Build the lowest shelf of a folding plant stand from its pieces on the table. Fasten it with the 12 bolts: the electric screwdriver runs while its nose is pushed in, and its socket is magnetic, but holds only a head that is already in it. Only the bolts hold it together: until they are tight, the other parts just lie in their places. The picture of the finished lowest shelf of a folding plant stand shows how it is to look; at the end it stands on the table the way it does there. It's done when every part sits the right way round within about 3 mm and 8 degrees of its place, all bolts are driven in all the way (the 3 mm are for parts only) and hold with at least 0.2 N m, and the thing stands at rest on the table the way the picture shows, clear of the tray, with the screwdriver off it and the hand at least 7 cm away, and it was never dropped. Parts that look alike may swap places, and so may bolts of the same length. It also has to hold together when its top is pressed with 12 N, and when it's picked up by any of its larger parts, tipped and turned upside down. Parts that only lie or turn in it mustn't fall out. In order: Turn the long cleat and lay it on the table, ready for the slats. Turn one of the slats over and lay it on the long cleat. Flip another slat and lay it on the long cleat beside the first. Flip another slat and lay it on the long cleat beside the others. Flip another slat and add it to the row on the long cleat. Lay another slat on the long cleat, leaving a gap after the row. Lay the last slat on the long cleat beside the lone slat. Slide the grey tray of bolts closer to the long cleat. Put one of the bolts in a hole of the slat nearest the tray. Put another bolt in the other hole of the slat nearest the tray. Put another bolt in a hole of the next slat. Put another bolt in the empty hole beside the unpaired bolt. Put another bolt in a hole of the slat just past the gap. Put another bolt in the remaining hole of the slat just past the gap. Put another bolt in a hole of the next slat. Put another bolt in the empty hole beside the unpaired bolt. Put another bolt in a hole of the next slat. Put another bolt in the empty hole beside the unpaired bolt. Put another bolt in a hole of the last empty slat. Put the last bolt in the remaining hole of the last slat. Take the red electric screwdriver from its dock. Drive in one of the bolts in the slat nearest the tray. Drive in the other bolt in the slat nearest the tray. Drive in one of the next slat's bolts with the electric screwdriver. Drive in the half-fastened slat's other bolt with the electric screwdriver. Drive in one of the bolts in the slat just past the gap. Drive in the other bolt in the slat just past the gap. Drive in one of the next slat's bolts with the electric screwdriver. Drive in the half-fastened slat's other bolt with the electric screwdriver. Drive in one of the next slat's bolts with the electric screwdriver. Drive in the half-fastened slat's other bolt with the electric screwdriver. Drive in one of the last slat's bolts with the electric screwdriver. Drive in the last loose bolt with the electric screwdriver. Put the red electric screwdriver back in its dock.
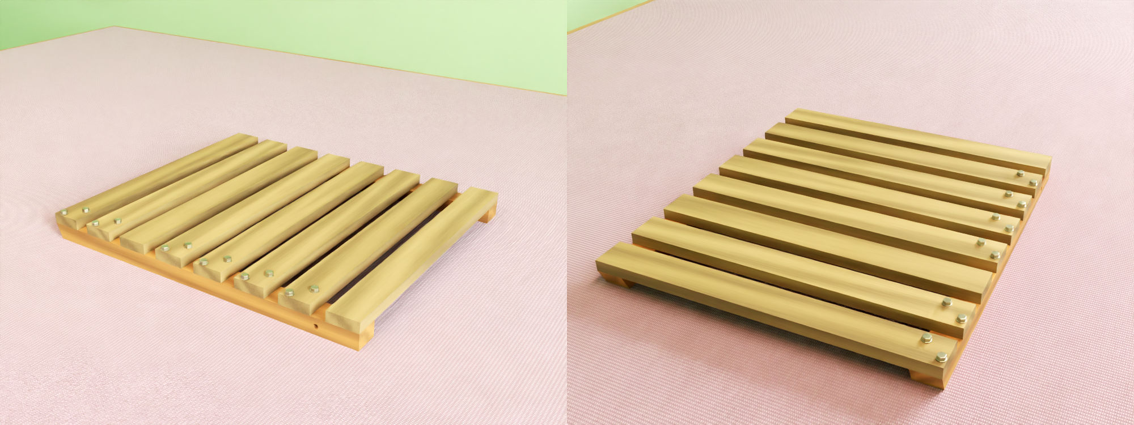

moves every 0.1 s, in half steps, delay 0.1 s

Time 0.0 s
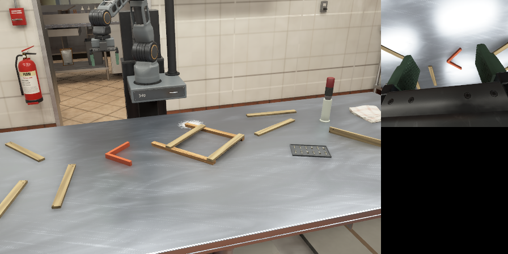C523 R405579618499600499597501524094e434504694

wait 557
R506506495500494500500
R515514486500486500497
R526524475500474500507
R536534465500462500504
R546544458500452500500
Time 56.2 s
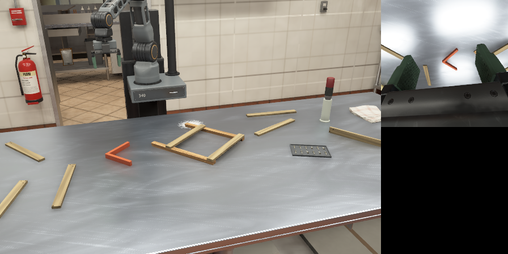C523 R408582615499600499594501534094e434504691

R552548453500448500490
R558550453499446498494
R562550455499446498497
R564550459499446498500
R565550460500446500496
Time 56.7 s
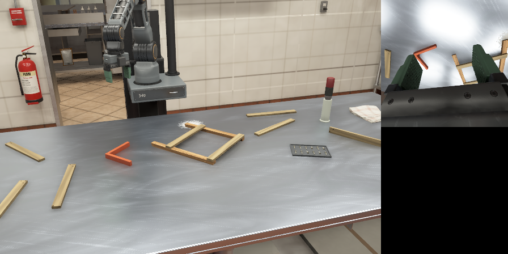C523 R422595603499600499567501574084e435508679

R566552462500446500500
R569552462499444498496
R572552465499444498500
R574552468497446500497
R578552470497446500500
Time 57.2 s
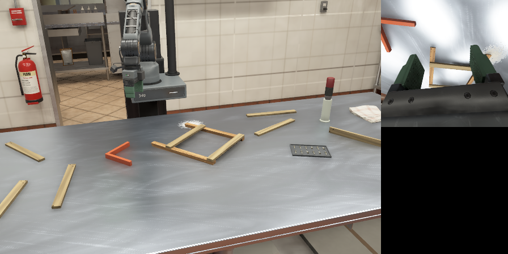C523 R441608593500600499522501598077e440514665

R581552474500446500500
R581552478500446500500
R584554481499446498497
R586554484499446498507
R589552487500446500500
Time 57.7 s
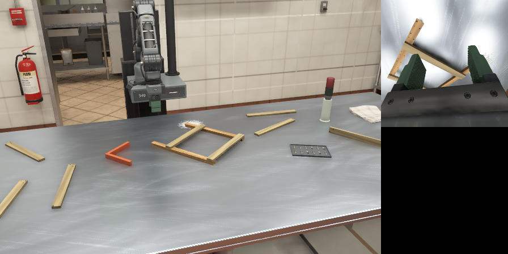C523 R463623586500600498472502596071e449523654

R590550489500446500500
R588548493499446498500
R582546495499450498500
R573540497500458500500
R556530497500468500500
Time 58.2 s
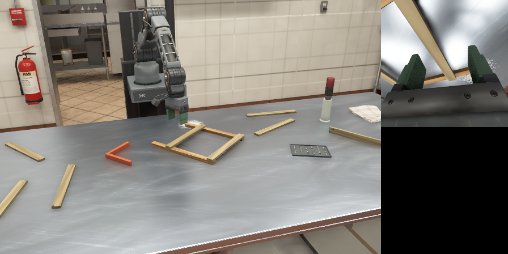C523 R486636584500600498429502571071e462534647

R538520496499478498500
R518508497499490498500
hold
hold
R498500501502500499500
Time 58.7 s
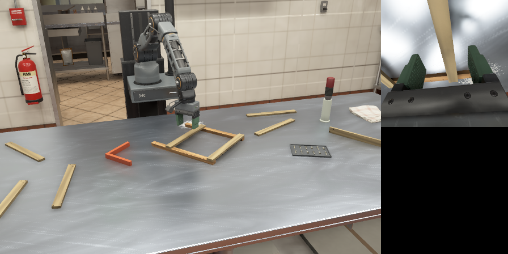C523 R495641583500600498418502557071e467539645

hold
R500500500500500500500
hold
R500500500
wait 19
R499506498500500500491
R497520500
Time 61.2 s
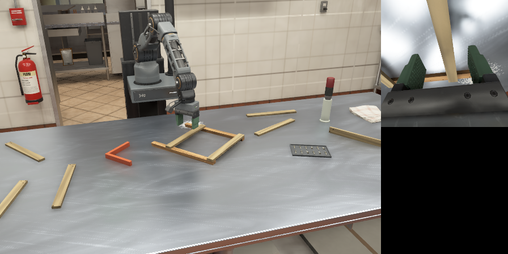C523 R495641584501600498418502557071e467539645

R494532499500500500480
R494540499
R496542498500500500486
R497542500
R497538500
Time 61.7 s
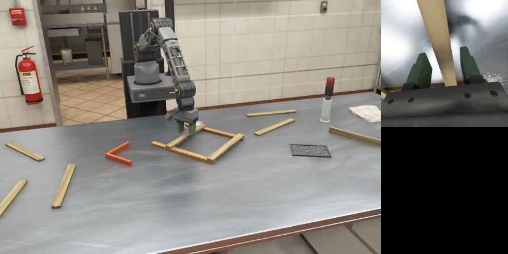C523 R494651583501600499418501557048e467544642

R500530500
R502520499
hold
R500502500
R498500501500502500460
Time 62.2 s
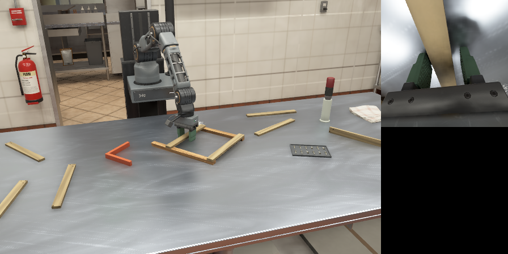C523 R494657583501600498418501557048e468549640

R498500501500502500460
R500500500500500500460
hold
R500500500500500500460
hold
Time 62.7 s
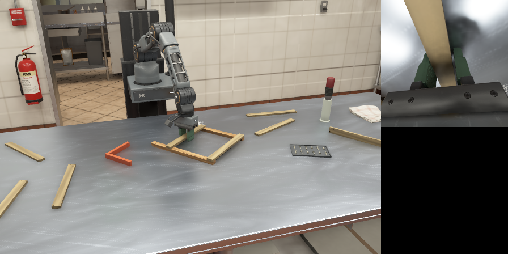C523 R494657583501600498418501557031e468549640

hold
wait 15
R500498500
R500486500
R500470500
R500450500
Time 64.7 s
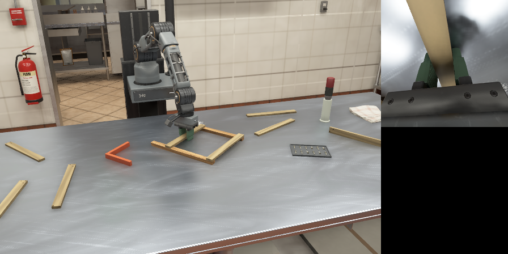C523 R494656583500600499418501558027e468548640

R501436502499502498500
R503444513499518498500
R508462527500536500500
R511480537500548500500
R512490539500552500500
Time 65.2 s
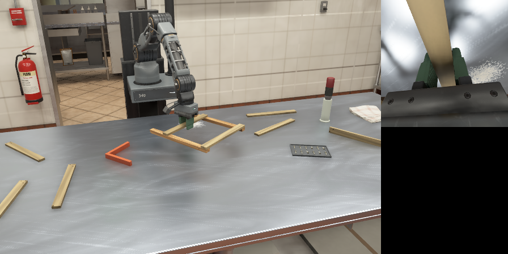C523 R495643586501600498427502568027e467539646

R510496540500552500500
R513498540500552500500
R513500540499552498500
R512498539499552498500
R512498541500552500500
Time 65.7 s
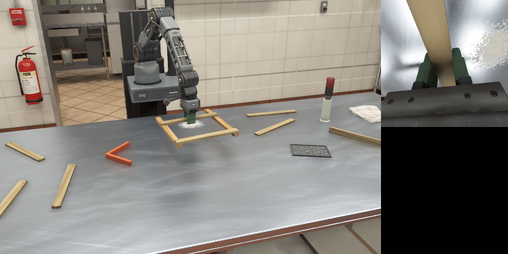C523 R498642597501600498469502595027e468533651

R512498541500552500500
R512498541500552500500
R510498540500552500500
R510500540498552501500
R512500539498552501500
